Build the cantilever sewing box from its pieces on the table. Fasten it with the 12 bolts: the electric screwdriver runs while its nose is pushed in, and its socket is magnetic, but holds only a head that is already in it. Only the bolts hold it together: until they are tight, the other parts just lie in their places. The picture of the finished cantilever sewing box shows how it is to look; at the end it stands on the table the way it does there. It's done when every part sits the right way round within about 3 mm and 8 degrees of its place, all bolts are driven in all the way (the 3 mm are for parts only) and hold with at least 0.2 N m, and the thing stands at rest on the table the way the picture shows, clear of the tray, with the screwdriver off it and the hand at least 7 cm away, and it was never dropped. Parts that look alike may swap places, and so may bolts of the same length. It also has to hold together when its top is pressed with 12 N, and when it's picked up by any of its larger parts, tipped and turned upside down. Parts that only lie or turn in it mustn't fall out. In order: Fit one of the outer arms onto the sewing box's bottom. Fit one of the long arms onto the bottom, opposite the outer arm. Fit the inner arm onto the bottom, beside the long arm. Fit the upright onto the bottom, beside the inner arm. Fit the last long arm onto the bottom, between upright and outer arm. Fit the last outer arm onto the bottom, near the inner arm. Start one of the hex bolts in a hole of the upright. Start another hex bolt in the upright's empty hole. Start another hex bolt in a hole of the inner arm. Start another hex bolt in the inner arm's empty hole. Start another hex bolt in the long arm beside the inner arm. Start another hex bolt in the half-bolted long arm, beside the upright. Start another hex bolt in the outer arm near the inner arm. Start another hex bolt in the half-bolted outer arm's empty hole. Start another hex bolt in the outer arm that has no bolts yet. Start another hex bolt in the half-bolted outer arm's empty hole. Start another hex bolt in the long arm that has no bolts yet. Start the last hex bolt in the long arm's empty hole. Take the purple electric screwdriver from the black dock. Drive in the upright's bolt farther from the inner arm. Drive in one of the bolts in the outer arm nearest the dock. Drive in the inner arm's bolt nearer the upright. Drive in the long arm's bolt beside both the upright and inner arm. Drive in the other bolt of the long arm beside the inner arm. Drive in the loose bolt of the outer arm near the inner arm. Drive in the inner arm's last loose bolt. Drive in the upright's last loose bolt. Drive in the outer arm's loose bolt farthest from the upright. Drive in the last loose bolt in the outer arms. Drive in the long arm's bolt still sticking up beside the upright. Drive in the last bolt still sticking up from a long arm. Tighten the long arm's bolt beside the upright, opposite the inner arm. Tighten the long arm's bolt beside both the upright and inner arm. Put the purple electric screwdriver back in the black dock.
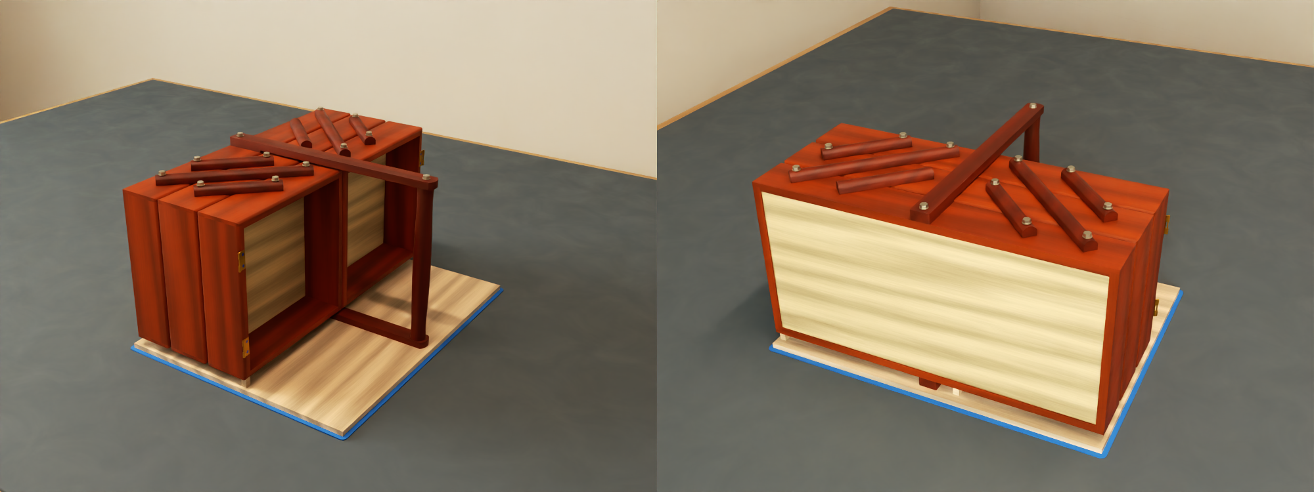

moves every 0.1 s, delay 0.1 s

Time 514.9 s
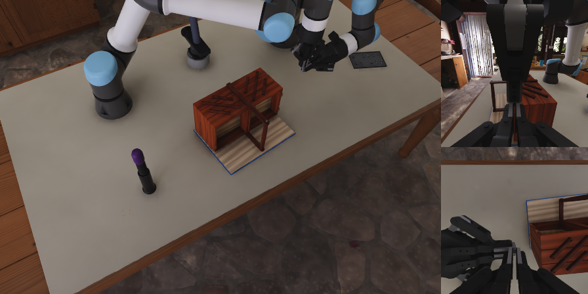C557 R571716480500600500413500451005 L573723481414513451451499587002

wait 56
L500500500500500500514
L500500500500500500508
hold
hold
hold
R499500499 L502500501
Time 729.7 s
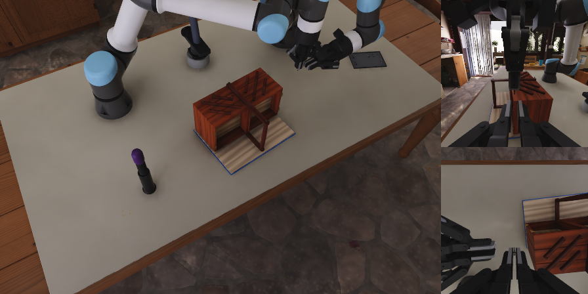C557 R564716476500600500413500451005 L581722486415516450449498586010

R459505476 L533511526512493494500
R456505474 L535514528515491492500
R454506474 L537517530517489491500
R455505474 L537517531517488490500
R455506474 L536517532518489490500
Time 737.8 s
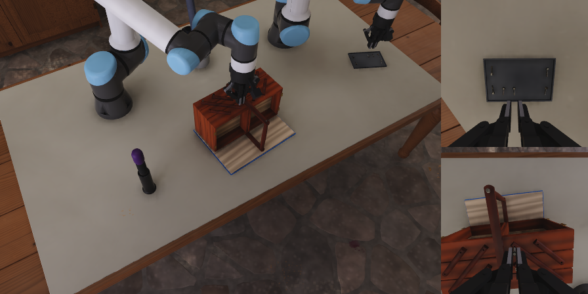C557 R516728448500600500413500451005 L666767559499600500400499492010

R500502500 L500519500
L500516500500499499500
R500502501 L500511500
L501506500
R500501500 L500504500
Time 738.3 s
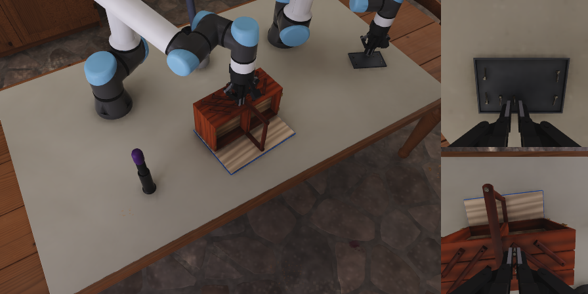C557 R516729448500600500413500451005 L666775559500600500400500491010

L500502500
L500501500
hold
hold
L500500499500500500497
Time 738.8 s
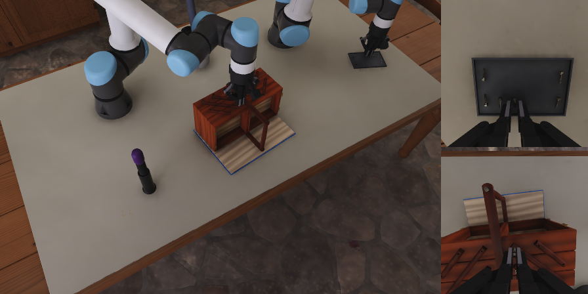C557 R516729448500600500413500451005 L666775559500600500400500491010

R500501500
L500500500
hold
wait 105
R500500500500499500500
R500501500500491500500
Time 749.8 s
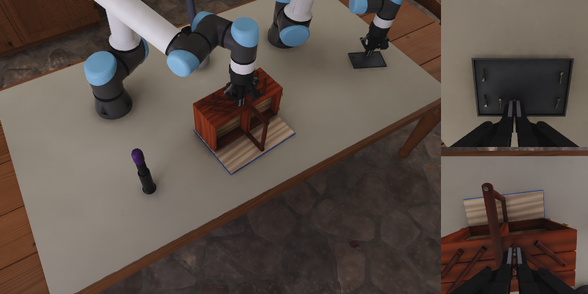C557 R516729448500600500413500451005 L666775559500600500400500491003

R500502500500481500500
R500502500500470500500
R500503500500460500500
R500503500499454500500
R500503500499454500500
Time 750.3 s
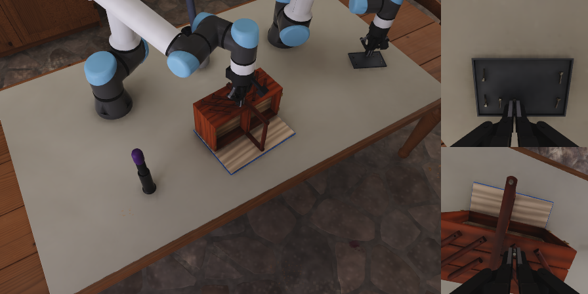C557 R516731448500600500457500410005 L666775559500600500400500491003

R500502501500454500500
R500503500500454500500
R500502500499454500500
R499502500499454500500
R499502500500454500500
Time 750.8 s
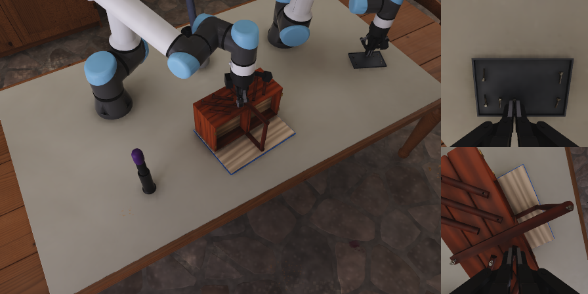C557 R516731448500600500541500409005 L666775559500600500400500491003

R499502500500454500500
R499502500499454500500
R499502500499453500500
R499502500499453501500
R499502500499454500500
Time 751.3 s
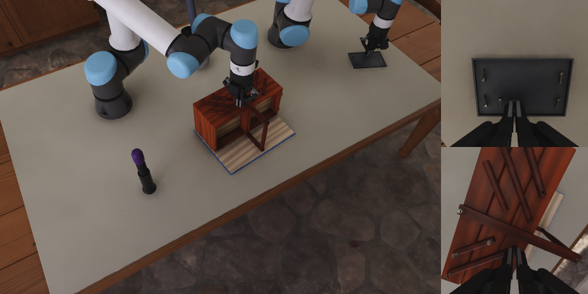C557 R516731449500600500594500465005 L666775559500600500400500491003

R499502500499454500500
R499502499500454500500
R499502499500454501500
R499502499499456500500
R499502500499471500500
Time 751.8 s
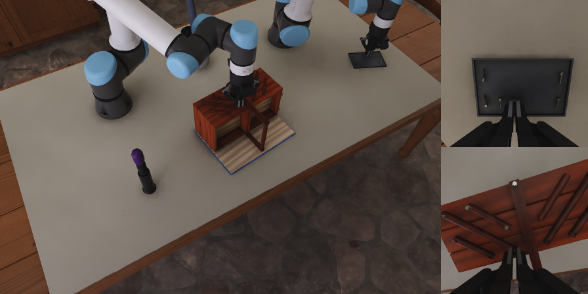C557 R516731449500600500587500549005 L666775559500600500400500491003

R500502500500492500500
R500502500500516501500
R500502500500536501500
R500502500500545500500
R500502500500548500500
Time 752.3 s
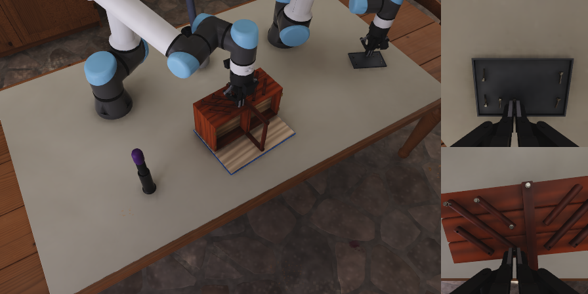C557 R516731449500600500594500533005 L666775559500600500400500491003

R500502500501548500500
R500502500501548500500
R500502500500547500500
R500502500500547501500
R500502499501548500500
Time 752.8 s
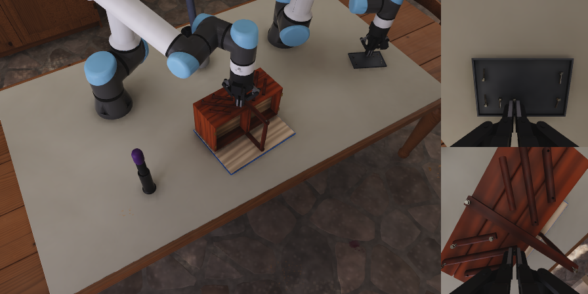C557 R516731449500600499586500449005 L666775559500600500400500491003

R500502499501548500500
R500502500500548500500
R500502500500549501500
R499502500501548500500
R499502500501547500500
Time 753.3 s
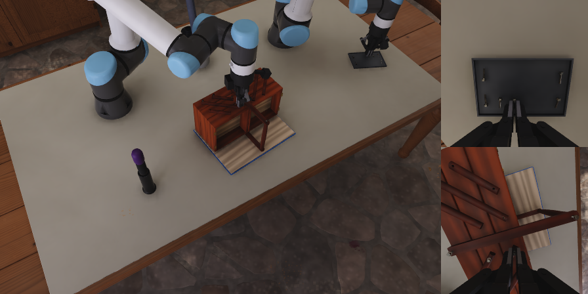C557 R516731448499600500515500401005 L666775559500600500400500491003

R499502500501548500500
R500502500501548501500
R500502500501548501500
R500502500500548500500
R499502500500548500500
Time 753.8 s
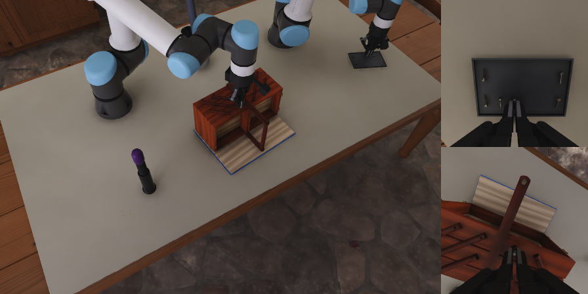C557 R516731448500600500434500425005 L666775559500600500400500491003

R499502500501547500500
R499502500501548500500
R499502500500549500500
R499502500500549500500
R499502500501548500500
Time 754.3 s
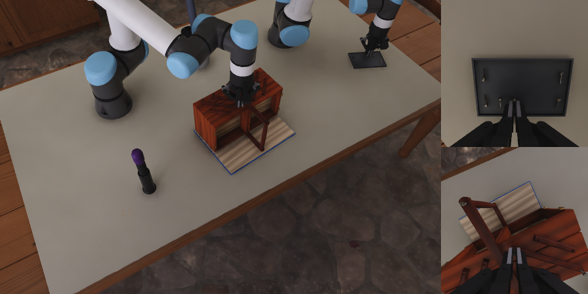C557 R516731448500600500400500503005 L666775559500600500400500491003

R500502499501547500500
R500502500501548501500
R499502500500549501500
R499502500500548500500
R499502500500547500500
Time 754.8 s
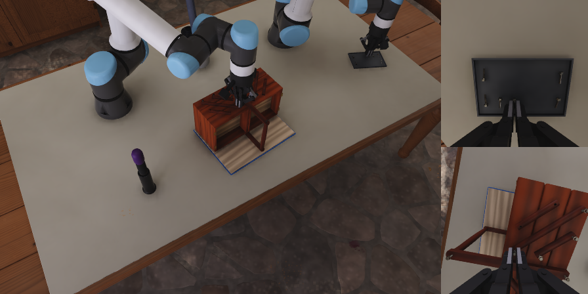C557 R516731448500600500438500579005 L666775559500600500400500491003

R500502500501548500500
R500502500501548500500
R500502500500547500500
R500503500500540500500
R500502500500529500500
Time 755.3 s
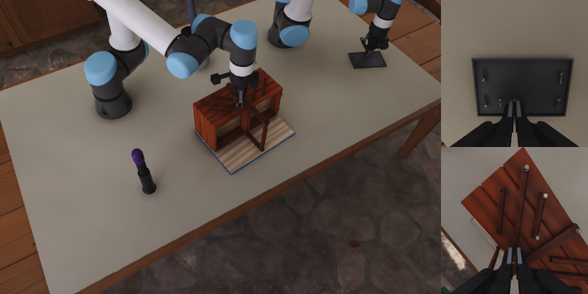C557 R516731448500600500525500597005 L666775559500600500400500491003

R500502500500516500500
R500501500500506500500
R500500500
R500499500
hold
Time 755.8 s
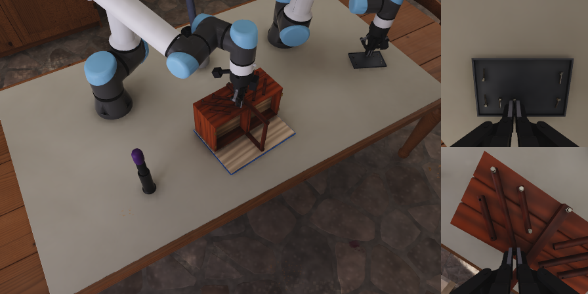C557 R516731448500600500538500592005 L666775559500600500400500491003

hold
hold
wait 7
R500501500500500500514
R500502500500500500505
hold
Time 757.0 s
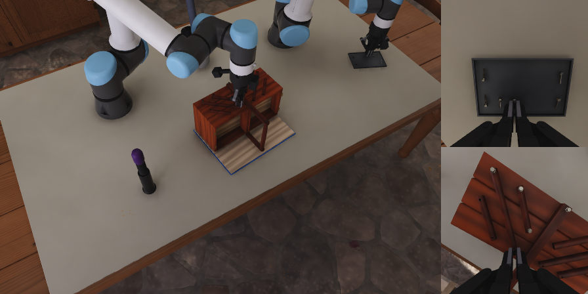C557 R516731448500600500538500592021 L666775559500600500400500491003

hold
hold
hold
R500500500500499500500
R500500500500495500500
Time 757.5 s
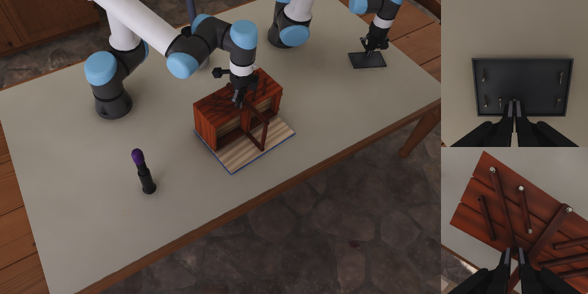C557 R516732448500600500538500592011 L666775559500600500400500491003

R500500500500486500500
R500500500500472500500
R500500500499461500500
R500500499499457500500
R500500500500455500500
